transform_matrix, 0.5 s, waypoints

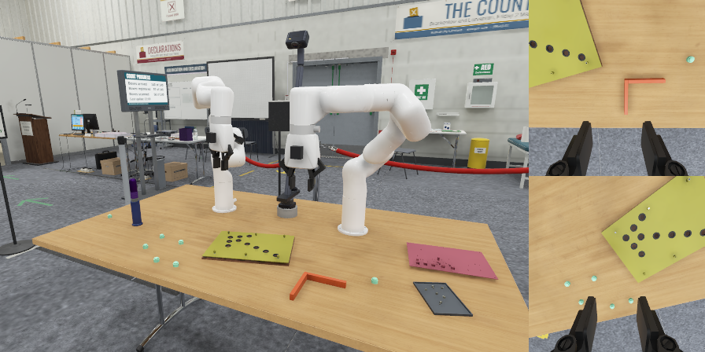R 383 -117 320, 2 -5 -100, 33 94 -4, 41. L 480 245 304, -1 0 -100, 0 100 0, 50. Camera 1371 569 547, -87 -44 -23, -45 89 -1
right matrix: -0.944 0.328 0.020 0.383 0.327 0.944 -0.046 -0.117 -0.034 -0.036 -0.999 0.320; gripper: 0.041
left matrix: -1.000 -0.002 -0.005 0.480 -0.002 1.000 -0.003 0.245 0.005 -0.003 -1.000 0.304; gripper: 0.050

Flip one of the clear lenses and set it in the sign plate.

right matrix: -0.457 0.888 0.057 0.400 0.876 0.460 -0.144 -0.138 -0.154 -0.016 -0.988 0.271; gripper: 0.034
left matrix: -1.000 -0.001 -0.005 0.480 -0.001 1.000 -0.003 0.245 0.005 -0.003 -1.000 0.304; gripper: 0.034
